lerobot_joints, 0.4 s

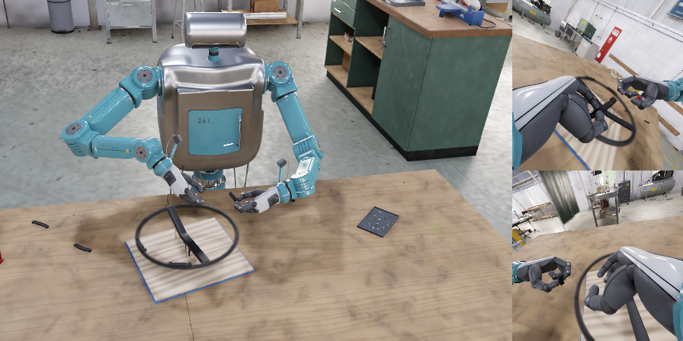R joints 62 53 -56 115 60 -46 83, 545 -106 179, -1 79 -62, 99 -9 -12, 11, tips 18 29 106, 17 65 107, 7 44 74. L joints 52 18 -35 74 101 -59 16, 552 -11 154, -47 -84 -26, -88 47 6, 0, tips 18 -36 106, 18 -58 107, 7 -45 63. Torso joints 235. Base. Camera 1862 -316 1093, -82 23 -52, 24 97 5
{"right_j1.pos": 62.1, "right_j2.pos": 52.6, "right_j3.pos": -55.6, "right_j4.pos": 115.1, "right_j5.pos": 59.8, "right_j6.pos": -46.2, "right_j7.pos": 83.4, "right_grip.pos": 12, "right_thumb_x.pos": 17.8, "right_thumb_y.pos": 28.6, "right_thumb_z.pos": 105.9, "right_index_x.pos": 17.5, "right_index_y.pos": 65.5, "right_index_z.pos": 107.5, "right_middle_x.pos": 6.6, "right_middle_y.pos": 43.9, "right_middle_z.pos": 74.4, "left_j1.pos": 51.6, "left_j2.pos": 17.6, "left_j3.pos": -34.6, "left_j4.pos": 74.4, "left_j5.pos": 100.7, "left_j6.pos": -59.3, "left_j7.pos": 16.3, "left_grip.pos": 0, "left_thumb_x.pos": 18.0, "left_thumb_y.pos": -36.2, "left_thumb_z.pos": 106.0, "left_index_x.pos": 18.5, "left_index_y.pos": -58.0, "left_index_z.pos": 106.9, "left_middle_x.pos": 6.5, "left_middle_y.pos": -44.9, "left_middle_z.pos": 62.5, "t1.pos": 234.9, "forward.pos": 0.0, "left.pos": 0.0, "turn_left.pos": 0.0}

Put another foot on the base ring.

{"right_j1.pos": 67.2, "right_j2.pos": 53.5, "right_j3.pos": -58.5, "right_j4.pos": 116.8, "right_j5.pos": 56.2, "right_j6.pos": -52.5, "right_j7.pos": 72.8, "right_grip.pos": 11, "right_thumb_x.pos": 17.7, "right_thumb_y.pos": 28.4, "right_thumb_z.pos": 105.9, "right_index_x.pos": 17.3, "right_index_y.pos": 65.4, "right_index_z.pos": 107.4, "right_middle_x.pos": 6.6, "right_middle_y.pos": 44.0, "right_middle_z.pos": 74.5, "left_j1.pos": 60.4, "left_j2.pos": 14.3, "left_j3.pos": -37.5, "left_j4.pos": 64.6, "left_j5.pos": 99.6, "left_j6.pos": -68.8, "left_j7.pos": 1.7, "left_grip.pos": 0, "left_thumb_x.pos": 18.8, "left_thumb_y.pos": -40.6, "left_thumb_z.pos": 103.8, "left_index_x.pos": 19.0, "left_index_y.pos": -53.9, "left_index_z.pos": 104.8, "left_middle_x.pos": 6.6, "left_middle_y.pos": -44.9, "left_middle_z.pos": 62.9, "t1.pos": 234.9, "forward.pos": 0.0, "left.pos": 0.0, "turn_left.pos": 0.0}
